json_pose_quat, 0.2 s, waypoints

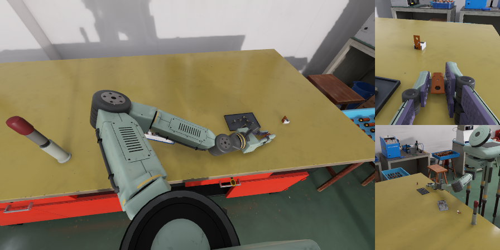R 555 -380 28, 25 -93 -26, -97 -26 0, 21. Base. Camera 232 -8 541, 63 -7 -77, -11 -99 0
{"arm": {"position": [0.555, -0.380, 0.028], "rotation": [0.371, 0.630, -0.482, 0.483], "gripper": 0.021}, "base": [0.000, 0.000, 0.000]}

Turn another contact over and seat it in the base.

{"arm": {"position": [0.554, -0.380, 0.034], "gripper": 0.011}}
